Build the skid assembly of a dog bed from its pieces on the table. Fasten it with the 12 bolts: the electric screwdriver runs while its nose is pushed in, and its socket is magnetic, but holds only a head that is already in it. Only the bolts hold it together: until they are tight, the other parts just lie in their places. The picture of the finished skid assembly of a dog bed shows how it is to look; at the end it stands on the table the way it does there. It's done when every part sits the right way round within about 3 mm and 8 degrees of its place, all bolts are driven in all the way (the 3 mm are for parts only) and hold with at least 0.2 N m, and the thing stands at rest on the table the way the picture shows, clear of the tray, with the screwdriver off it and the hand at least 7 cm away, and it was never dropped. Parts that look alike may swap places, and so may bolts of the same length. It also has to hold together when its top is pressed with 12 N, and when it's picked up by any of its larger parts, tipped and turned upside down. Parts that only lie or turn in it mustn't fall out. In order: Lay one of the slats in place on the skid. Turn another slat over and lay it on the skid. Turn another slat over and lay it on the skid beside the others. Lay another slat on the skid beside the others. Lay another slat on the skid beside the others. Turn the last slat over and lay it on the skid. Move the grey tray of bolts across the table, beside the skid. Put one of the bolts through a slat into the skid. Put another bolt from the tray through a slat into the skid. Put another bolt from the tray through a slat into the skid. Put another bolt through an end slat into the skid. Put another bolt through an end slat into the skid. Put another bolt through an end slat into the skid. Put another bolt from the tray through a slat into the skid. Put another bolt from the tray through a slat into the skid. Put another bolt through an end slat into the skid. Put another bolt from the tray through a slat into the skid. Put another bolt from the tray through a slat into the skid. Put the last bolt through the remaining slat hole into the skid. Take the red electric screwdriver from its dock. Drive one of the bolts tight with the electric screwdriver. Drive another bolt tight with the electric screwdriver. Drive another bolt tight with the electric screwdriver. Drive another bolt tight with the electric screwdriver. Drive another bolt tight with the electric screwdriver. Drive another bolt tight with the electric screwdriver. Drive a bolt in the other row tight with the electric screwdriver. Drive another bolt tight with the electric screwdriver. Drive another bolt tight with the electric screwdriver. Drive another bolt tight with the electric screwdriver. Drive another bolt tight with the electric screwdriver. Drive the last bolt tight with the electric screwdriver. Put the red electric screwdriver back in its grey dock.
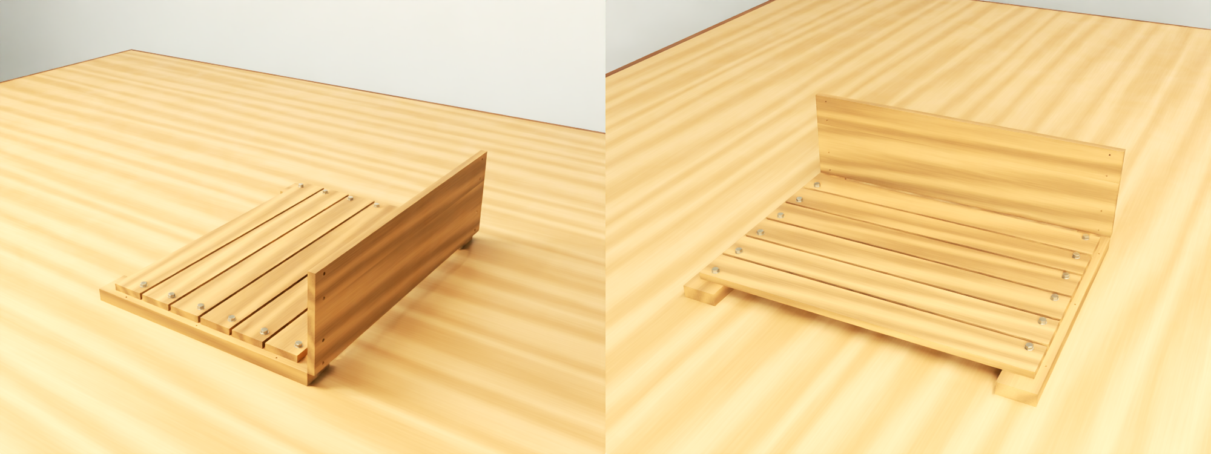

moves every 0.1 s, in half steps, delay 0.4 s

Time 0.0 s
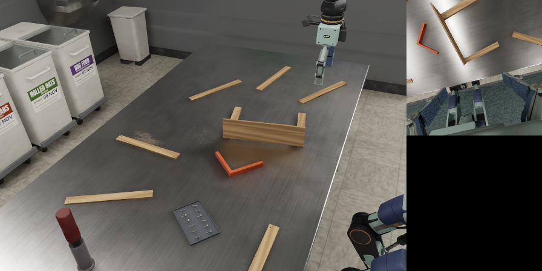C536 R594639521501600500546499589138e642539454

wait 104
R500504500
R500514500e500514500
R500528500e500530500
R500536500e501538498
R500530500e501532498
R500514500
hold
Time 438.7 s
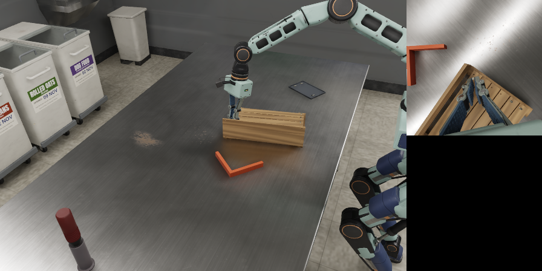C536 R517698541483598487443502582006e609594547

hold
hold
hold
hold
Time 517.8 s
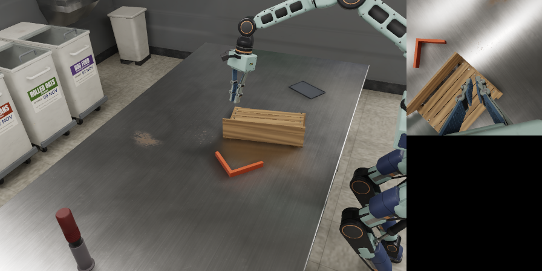C536 R522676558481597486434498575011e617584549

R500500500
hold
hold
B500501500
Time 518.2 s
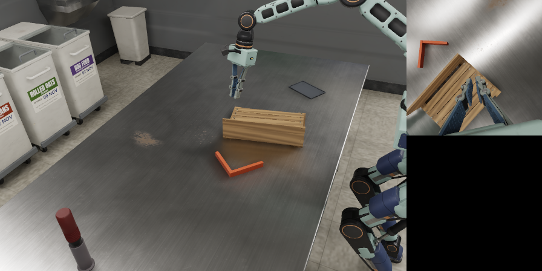C536 R522673558481597486434498575011e618582548

B500504500
B500506500
B500508500
B500510500
B500513500
B500516500
B500517500
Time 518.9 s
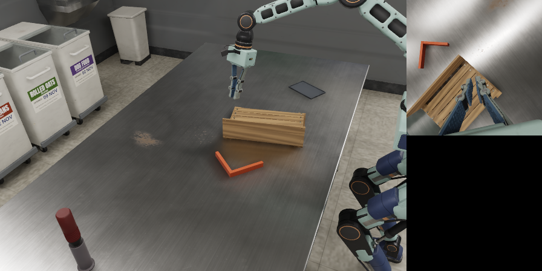C536 R521673556481597485434498575011e617582546

B500519500
B500521500
B500524500
B500525500
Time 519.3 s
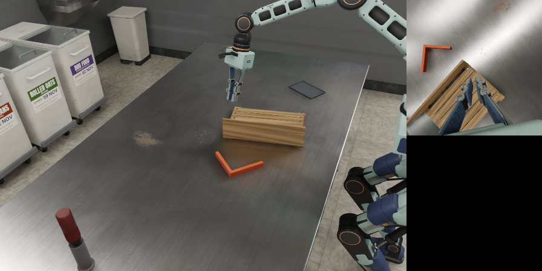C536 R518673551481597485434498575011e615582542

B500527500
B500529500
B500531500
B500532500
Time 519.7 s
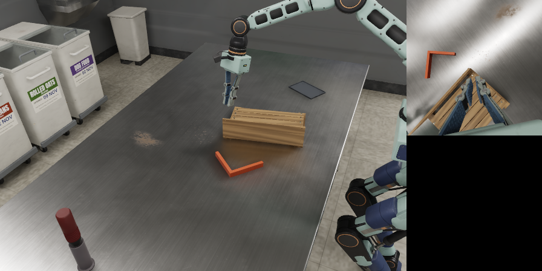C536 R514673542481597485434498575011e610582534

B500533500
B500534500
B500535500
B500537500
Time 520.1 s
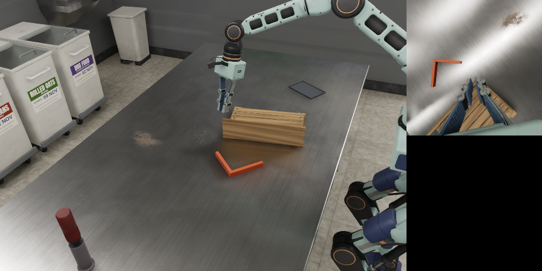C536 R507673529481597485434498575011e603582520

B500538500
B500539500
B499539500
B499539500
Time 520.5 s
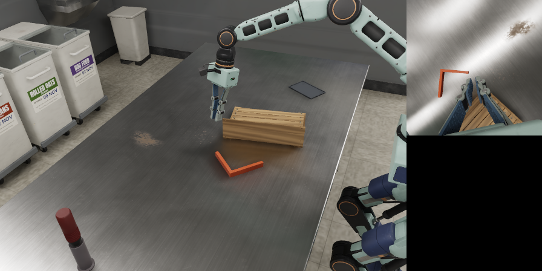C536 R501673518481597486434498575011e598582510

B500541500
B500541500
B500540500
B500540500
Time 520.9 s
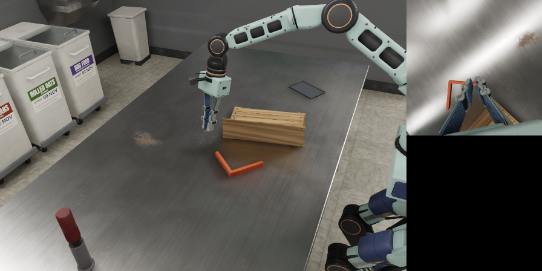C536 R494673503481597485434498575011e590582495

B500540500
B500541500
B500540500
B500540500
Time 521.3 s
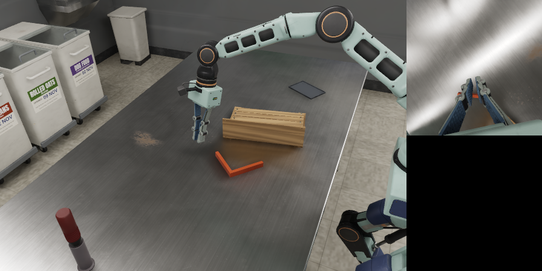C536 R486673487481597486434498575011e582582479

B500539501
B500537501
B500537500
R500500500 B500536499
